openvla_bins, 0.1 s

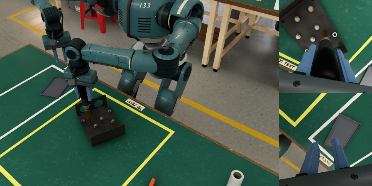R -342 -146 1201, 1 75 66, -93 25 -27, 24. L -210 12 1050, 1 75 66, -95 -20 25, 36. Base. Camera 867, -1 -76 -65

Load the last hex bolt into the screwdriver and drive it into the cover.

128 128 128 128 128 128 55 127 129 128 128 128 128 0 128 128 128
